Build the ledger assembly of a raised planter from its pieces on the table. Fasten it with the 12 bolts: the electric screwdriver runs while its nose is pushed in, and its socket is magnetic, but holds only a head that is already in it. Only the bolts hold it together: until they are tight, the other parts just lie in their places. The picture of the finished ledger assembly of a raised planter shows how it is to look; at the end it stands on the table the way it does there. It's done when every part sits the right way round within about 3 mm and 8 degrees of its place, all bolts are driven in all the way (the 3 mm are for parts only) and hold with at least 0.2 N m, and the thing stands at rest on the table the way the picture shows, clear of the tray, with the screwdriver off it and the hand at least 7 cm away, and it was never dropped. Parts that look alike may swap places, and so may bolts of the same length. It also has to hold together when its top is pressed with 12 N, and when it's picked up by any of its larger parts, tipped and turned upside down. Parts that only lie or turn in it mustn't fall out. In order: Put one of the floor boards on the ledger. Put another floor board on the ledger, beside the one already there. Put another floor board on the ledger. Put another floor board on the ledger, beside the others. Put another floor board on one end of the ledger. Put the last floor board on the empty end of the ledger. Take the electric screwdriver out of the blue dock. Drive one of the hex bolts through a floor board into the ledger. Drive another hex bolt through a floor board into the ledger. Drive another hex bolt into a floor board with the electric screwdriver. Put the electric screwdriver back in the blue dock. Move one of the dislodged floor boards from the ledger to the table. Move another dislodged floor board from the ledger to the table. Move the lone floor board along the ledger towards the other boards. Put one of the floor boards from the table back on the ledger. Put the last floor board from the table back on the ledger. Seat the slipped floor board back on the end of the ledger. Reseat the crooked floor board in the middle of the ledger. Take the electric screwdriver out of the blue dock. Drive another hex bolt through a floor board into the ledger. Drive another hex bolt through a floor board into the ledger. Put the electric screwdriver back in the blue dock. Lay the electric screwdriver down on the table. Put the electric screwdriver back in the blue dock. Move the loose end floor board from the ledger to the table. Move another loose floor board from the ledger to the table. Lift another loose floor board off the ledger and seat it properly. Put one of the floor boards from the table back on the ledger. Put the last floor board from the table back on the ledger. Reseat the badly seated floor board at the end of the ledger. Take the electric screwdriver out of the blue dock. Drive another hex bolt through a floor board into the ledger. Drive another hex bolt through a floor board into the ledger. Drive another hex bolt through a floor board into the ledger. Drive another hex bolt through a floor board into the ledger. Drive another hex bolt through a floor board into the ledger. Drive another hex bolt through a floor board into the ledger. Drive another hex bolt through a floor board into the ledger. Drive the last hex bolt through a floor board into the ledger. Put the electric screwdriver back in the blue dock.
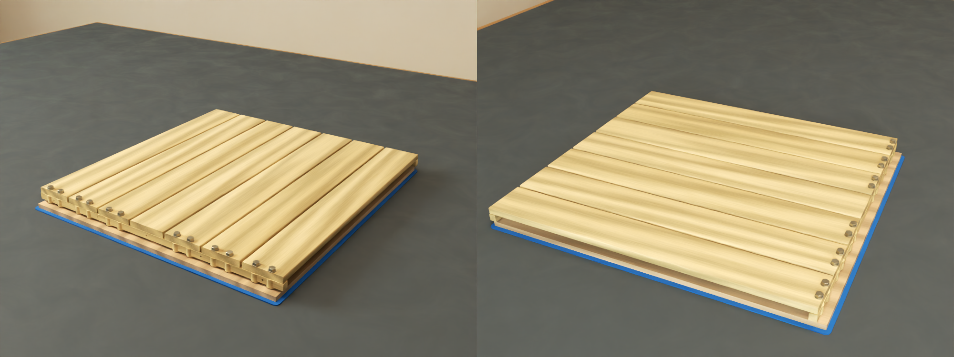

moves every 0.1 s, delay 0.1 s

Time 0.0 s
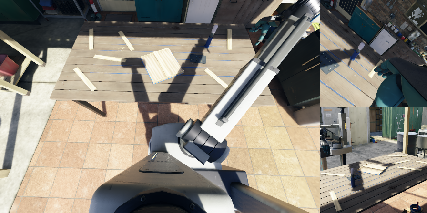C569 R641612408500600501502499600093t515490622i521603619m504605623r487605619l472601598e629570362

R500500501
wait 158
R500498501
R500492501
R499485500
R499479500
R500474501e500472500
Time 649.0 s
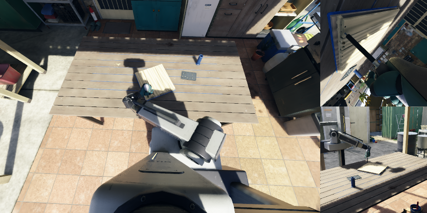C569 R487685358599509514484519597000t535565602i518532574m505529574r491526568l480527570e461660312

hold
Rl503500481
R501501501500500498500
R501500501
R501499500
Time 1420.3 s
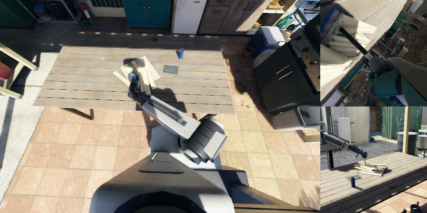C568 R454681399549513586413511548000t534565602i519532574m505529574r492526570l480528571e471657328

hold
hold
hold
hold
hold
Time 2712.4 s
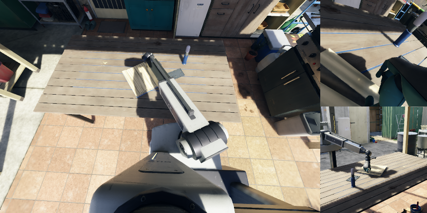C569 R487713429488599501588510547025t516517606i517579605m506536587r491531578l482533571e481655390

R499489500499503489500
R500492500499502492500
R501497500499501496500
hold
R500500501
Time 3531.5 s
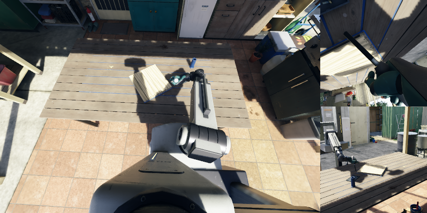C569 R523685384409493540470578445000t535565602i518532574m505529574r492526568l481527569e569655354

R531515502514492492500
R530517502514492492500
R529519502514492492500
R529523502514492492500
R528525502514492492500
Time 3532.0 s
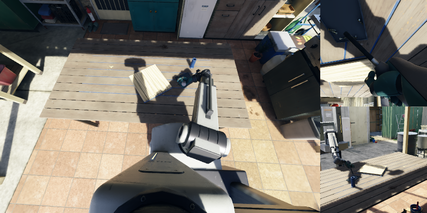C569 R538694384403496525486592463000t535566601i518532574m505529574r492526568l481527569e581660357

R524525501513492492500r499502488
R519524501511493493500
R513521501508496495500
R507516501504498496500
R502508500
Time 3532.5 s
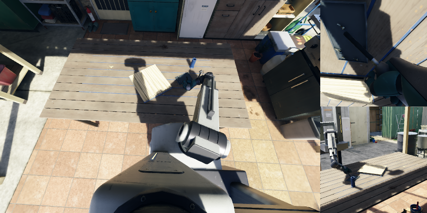C569 R547706384401501515498598479000t535566601i518532574m505529574r491526568l481527569e587667358

Rt498502500l501500478
R500500501500500499500
Rr500501487
Rt499502499
Rl502501478
hold
hold
hold
hold
Rt499502498
hold
hold
hold
hold
Rl502501478
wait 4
Rt499502500
Rr500502488
hold
hold
R501499501500501502500
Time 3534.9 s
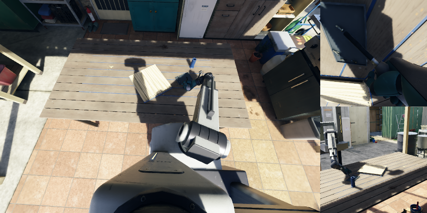C569 R547707384401502514499598480000t535565602i518532574m505529574r492526568l481527569e587667358

R501498501501503506500
R502497502501504509500
R502497502501504510500
R502497502501504510500t498502498
R502497502501504510500
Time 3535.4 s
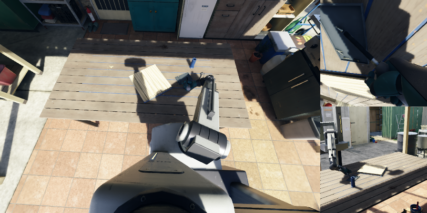C569 R547705385403486521482597482000t535565602i518532574m505529574r492526568l481527569e591673356

R502497502501504510500l502500479
R502498503501504510500t499502499
R502498503501505510500r500501487
R502497502501505510500
R501496501501504510500
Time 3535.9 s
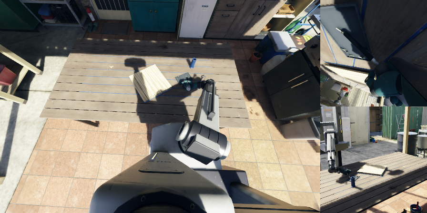C569 R549703386410467528462592487000t535565602i518532574m505529574r492526568l481527569e593680353

R502497502501504510500
R503498502500504510500l501500479
R503498502500504510500
R502498502501503507500
hold
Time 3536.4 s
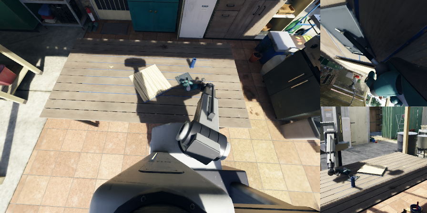C569 R550701387419451533446584491000t535565602i518532574m505529574r492526568l480527569e595687351

R499501501l502501479
hold
R499501501
R499501502
Rr499501488
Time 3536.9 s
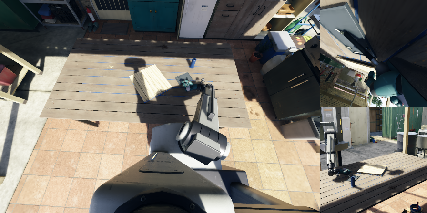C569 R550702387420451533445583492000t535565602i518532574m505529574r492526568l481527569e594688352

R500501501
R500501500
R499502501
hold
R499502502
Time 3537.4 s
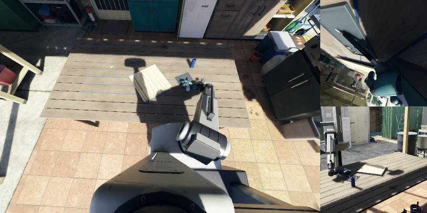C569 R549702387419451533446584492000t535565602i518532574m505529574r491526568l480527569e594689352

R501500500
hold
Rr500501487
R500500501
hold
Rt499503498
Rr500501487
hold
hold
Rt499503499
Rr501501487
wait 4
Rr500501487
Rt499503498
hold
hold
Rr499501488
hold
hold
R499500502499502502500
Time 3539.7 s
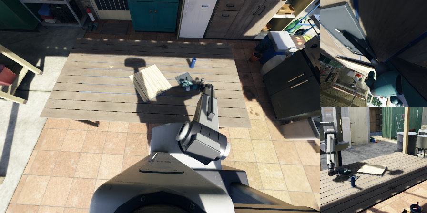C569 R549702387419451533446584492000t535565602i518532574m505529574r491526568l480527569e594688352

R498499504499505505500
R497498505500508507500
R496497505500509508500
R497498505500507507500
R499499505r500501487
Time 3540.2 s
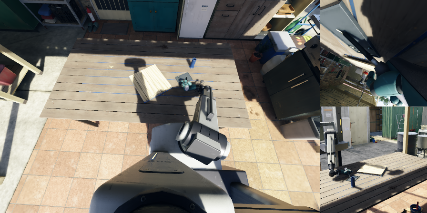C569 R548701389429443541437578500000t535565602i518532574m505529574r491526568l480527569e590692348

R500499505499501501500
R501499505
R502500506
R502501509
R502501510
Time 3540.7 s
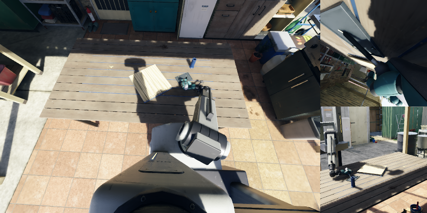C569 R549701393431441542436577501000t535565602i518532574m505529574r492526568l480527569e591693350

R502501510
R502500510
R502501510
R502501509r500501487
R502501509
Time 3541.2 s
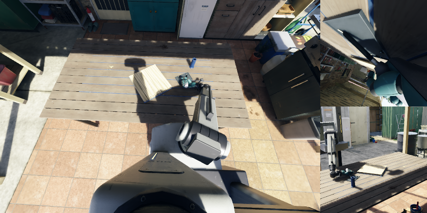C569 R549701397431441542436577501000t535565602i518532574m505529574r492526568l480527569e592693355

R501501507
R501500504
hold
hold
hold
Rr501501487
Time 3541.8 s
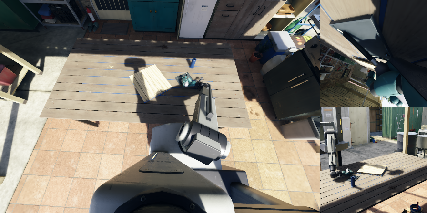C569 R550701399431441542436577501000t535565602i518532574m505529574r492526568l480527569e592693357

hold
hold
hold
hold
Rr500501487
hold
hold
hold
Rr499501487
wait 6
Rr500501487
hold
Rt498503499
hold
hold
hold
Rt499503498l501501480
hold
Rr501502487
hold
hold
Rl502501479
Rr500501487
Rt499503498
R500501502499501500500
R500500504499502500500
R500499504498502500500
R500500503r499501487
R500500502499501501500
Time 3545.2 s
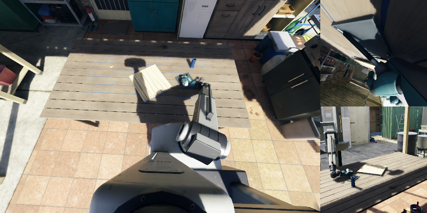C569 R550701401432442544436577502000t535565602i518532574m505529574r492526568l480527569e591693357

R500500501
hold
R500500500499500500500
hold
hold
hold
hold
hold
Rr500501487
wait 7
Rl502500479
hold
Rr500502487
hold
hold
hold
hold
Rt498502498
hold
hold
hold
Rr500501487
hold
Rt499502500
hold
hold
R500500503499503500500
R498500506499507500500
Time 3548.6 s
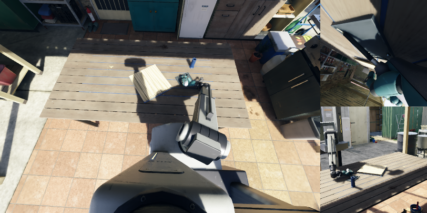C569 R550701401432441545436576503000t535565602i518532574m505529574r492526568l480527569e591693356

R500500505499506500500
R503500502499501500500
R505500501499498500500
R505500502
R504500502t499503498
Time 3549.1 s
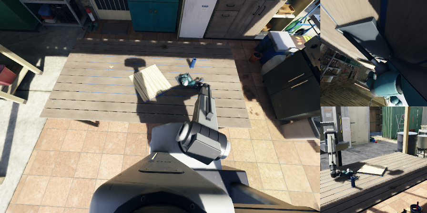C569 R551700402434441548436577506000t535565602i518532574m505529574r492526568l480527569e591693356

hold
hold
hold
hold
hold
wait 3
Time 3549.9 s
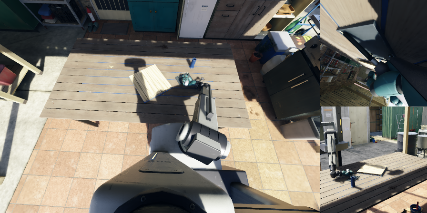C569 R551700403435442548436577506000t535565602i518532574m505529574r492526568l480527569e591693356

hold
hold
hold
hold
hold
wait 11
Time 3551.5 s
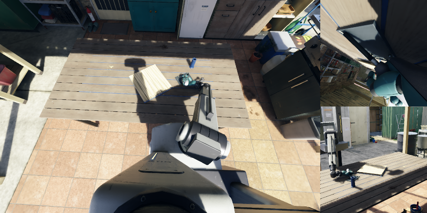C569 R551700403435442548436577506000t535565602i518532574m505529574r492526568l480527569e591693356

hold
hold
hold
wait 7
R501501502500499500500
R504500500500494500500
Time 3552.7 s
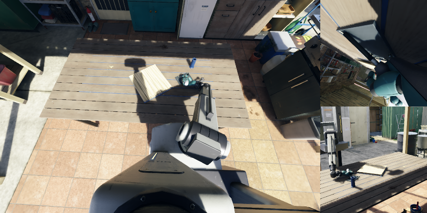C569 R551700402434442547436577505000t535565602i518532574m505529574r492526568l480527569e591693356

R510500497500488500500
R514500495500485500500
R514500495500484500500
R511500497500488500500t499502499
R508500500500494500500
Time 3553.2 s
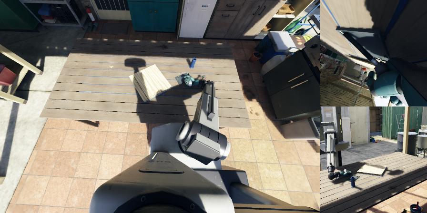C569 R557700399425442532437577491000t535565602i518532574m505529574r492526568l480527569e601693364

R504500501
hold
hold
hold
hold
hold
hold
Rl502501478
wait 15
Rl502500478
hold
hold
Rr499502487
hold
hold
hold
hold
hold
Rr500502487
hold
hold
hold
Rl502501479
hold
hold
hold
Rr500501487
hold
hold
hold
R500501501500500498500
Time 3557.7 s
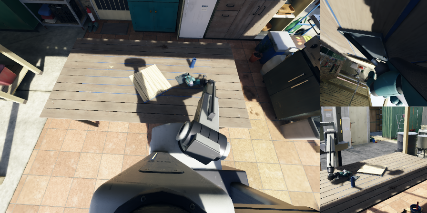C569 R558700399425442530437577490000t535565602i518532574m505529574r492526568l480527569e602694365

hold
R501500502499500499500r501502487
R501499502
hold
R500499501
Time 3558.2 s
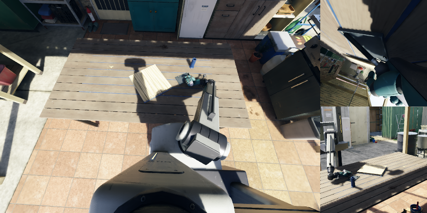C569 R558700399424442530437577489000t535565602i518532574m505529574r492526568l480527569e602693365

R501499502r500501487
hold
hold
R500499501
Rr499501487
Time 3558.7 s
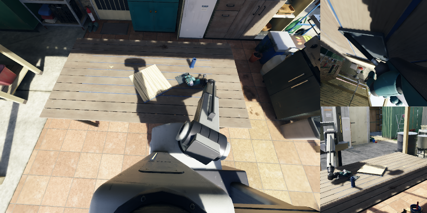C569 R557700400424442530437577489000t535565602i518532574m505529574r492526568l480527569e602693366

R501500501
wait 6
Rr500501487
hold
hold
hold
hold
R500499499
R501498497
R502497496r500502487
